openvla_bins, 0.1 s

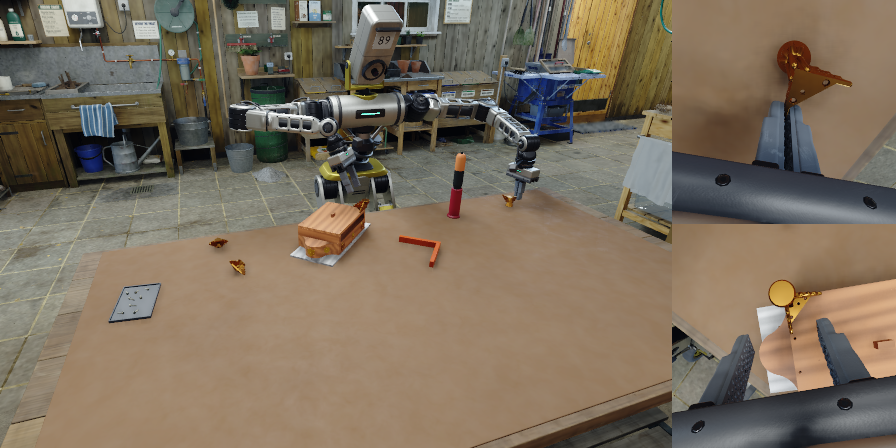R 57 -126 1384, 39 89 23, -38 38 -84, 56. L 706 -108 1613, 1 90 44, -47 -39 79, 3. Base. Camera 1407, 0 -90 -44

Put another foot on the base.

134 124 127 123 113 117 130 126 118 123 128 126 128 0 128 128 128
